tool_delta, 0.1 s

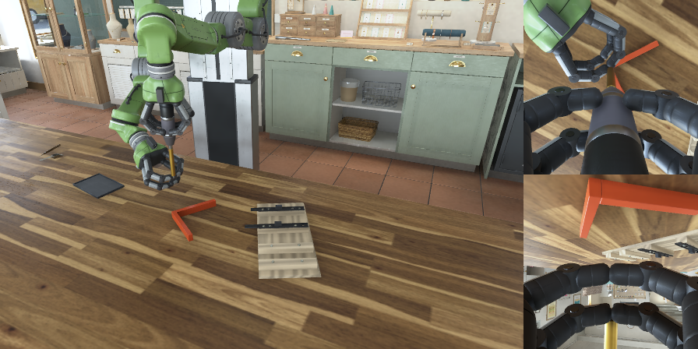R -249 487 901, 63 51 -59, 69 0 73, 0, tips 18 -7 129, 18 6 128, -18 7 129, -18 -7 129. L -237 331 878, -6 99 14, 100 5 4, 14, tips 18 16 130, 18 -14 130, -18 -10 129, -18 10 129. Base. Camera 589, -1 46 89, 100 1 0

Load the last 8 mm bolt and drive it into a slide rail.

R499500499t500501499i500499499m500497498r500503498 L500500499500500500486t500495497i500509495m500502499r500497498 B500500500
